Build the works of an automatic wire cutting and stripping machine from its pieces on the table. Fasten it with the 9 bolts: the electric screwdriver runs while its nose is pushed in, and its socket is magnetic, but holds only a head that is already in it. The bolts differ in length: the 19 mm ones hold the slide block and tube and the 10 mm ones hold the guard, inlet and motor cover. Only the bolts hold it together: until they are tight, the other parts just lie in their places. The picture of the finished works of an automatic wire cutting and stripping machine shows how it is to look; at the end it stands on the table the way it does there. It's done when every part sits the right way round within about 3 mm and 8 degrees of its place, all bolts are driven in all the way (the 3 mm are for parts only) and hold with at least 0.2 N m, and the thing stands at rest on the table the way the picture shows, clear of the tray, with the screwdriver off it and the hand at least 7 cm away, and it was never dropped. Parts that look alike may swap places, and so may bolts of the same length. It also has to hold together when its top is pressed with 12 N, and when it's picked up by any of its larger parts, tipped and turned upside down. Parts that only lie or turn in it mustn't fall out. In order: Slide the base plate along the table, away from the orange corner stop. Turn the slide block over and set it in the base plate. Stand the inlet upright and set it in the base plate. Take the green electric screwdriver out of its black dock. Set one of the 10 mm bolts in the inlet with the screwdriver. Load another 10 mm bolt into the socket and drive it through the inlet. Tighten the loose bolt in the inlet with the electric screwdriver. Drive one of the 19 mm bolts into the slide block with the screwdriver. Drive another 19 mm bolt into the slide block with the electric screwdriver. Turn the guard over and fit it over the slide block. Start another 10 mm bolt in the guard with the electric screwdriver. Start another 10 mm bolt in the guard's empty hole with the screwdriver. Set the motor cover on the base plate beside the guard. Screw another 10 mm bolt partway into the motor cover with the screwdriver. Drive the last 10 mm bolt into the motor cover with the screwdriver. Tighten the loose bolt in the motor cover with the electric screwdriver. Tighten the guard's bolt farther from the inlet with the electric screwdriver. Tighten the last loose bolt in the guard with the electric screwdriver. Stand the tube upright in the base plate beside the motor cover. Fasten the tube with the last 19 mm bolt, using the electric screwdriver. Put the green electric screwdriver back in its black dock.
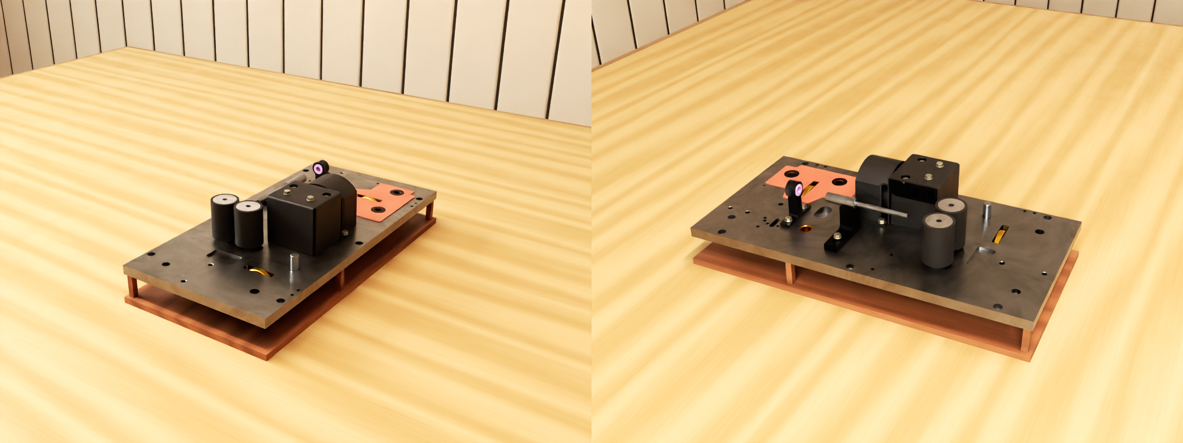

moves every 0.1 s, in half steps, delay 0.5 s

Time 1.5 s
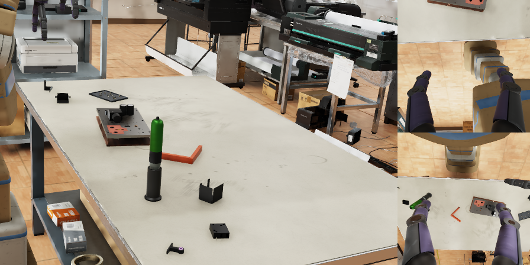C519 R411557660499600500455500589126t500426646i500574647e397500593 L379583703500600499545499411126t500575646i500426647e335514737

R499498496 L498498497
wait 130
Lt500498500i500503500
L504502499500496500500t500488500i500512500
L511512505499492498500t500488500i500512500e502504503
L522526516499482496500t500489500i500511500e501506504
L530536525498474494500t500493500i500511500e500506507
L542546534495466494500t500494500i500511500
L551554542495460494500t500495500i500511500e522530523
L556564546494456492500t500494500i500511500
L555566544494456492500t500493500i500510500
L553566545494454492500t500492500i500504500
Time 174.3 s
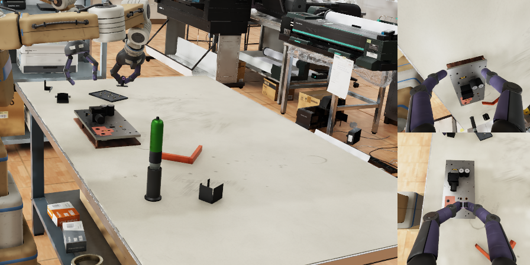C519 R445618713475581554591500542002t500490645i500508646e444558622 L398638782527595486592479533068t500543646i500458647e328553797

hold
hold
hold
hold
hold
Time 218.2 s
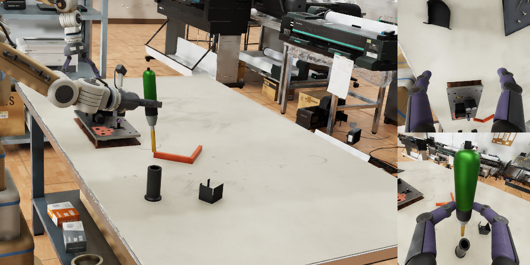C519 R475608617553526580585482450027t500479645i500522646e391560543 L391645802517598492585490551126t500575646i500426647e328557805

R438504585493468478500 L495510524504488505500
R439504582496470478500 L495502511
R434506583498470477500
R435508580498472477500 L497498500
R435508580499472478500
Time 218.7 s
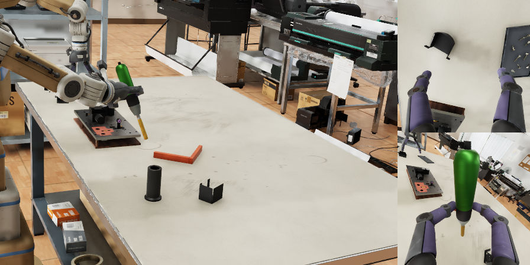C519 R459609638531527591589457483027t500479645i500522646e395562544 L388655818502600498565500576126t500575646i500426647e340563801

R433508581499472478500e553542535
R433510581501472477500
R436512582502472479500e558544552
R436518582502472479500
R437520580503472478500
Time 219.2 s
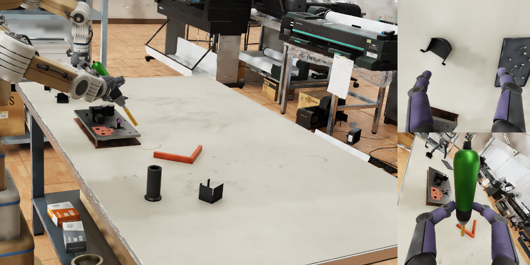C519 R442612659511526596579439508027t500479645i500522646e405569548 L387657822500600500561500579126t500575646i500426647e342565800

R439526579506472478500e553554573
R443526574506474478500
R444526576508474477500
R441530578508472477500
R441536578511470477500
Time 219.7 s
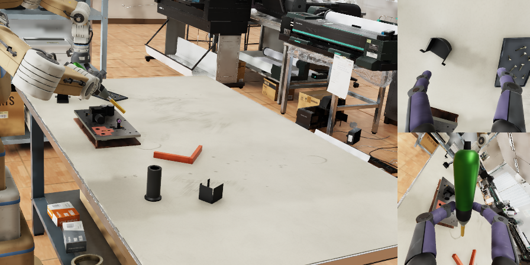C519 R425616681492525596561425525027t500479645i500522646e419581560 L387657822500600500561500579126t500575646i500426647e343564800

R442538577511470477500
R443540574512470476500
R439544569515470477500e508534599
R443550564518470477500
R451558565521468475500
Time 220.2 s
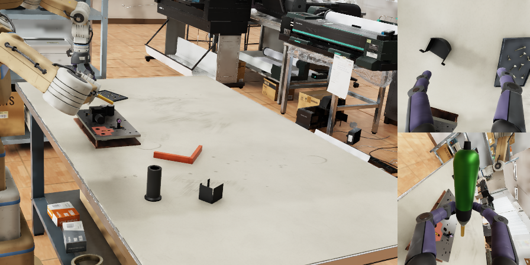C519 R410624701473522594537413532027t500479645i500522646e430595580 L387657822500600500561500579126t500575646i500426647e342564800

R460562561521468475500
R468560548521472477500
R475548533517478483500
R483534520511484487500
R490520510506490491500
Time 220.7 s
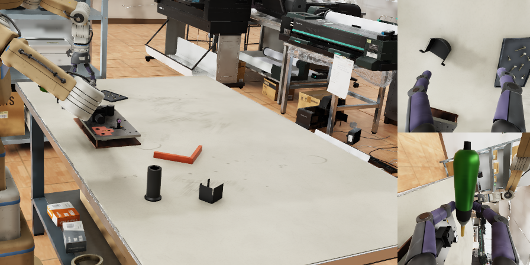C519 R394636720452518586510404526027t500479645i500522646e432606605 L387657822500600500561500579126t500575646i500426647e342564800

hold
hold
hold
R499496498
hold
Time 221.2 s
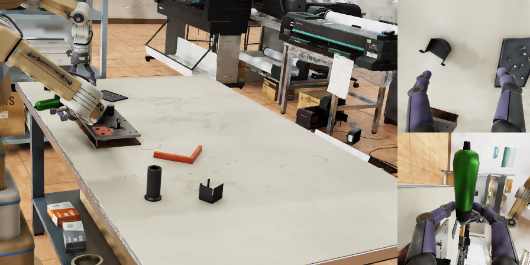C519 R386650732436514575489401509027t500478645i500522646e427611626 L387657822500600500561500579126t500575646i500426647e342564800

hold
Rt500528487 B500502499
B498507494
B496517485
B494527476
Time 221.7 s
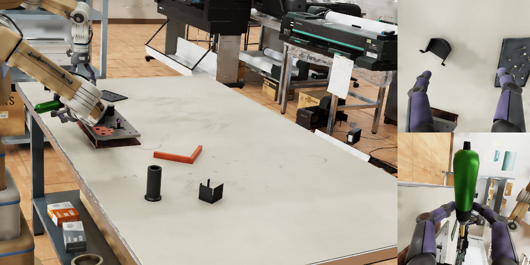C519 R385651732435515574487401508027t500478645i500522646e427611628 L387657822500600500561500579126t500575646i500426647e342564800

R496496501 B492537467
B490545460
B489552454
B489557451
B488562447
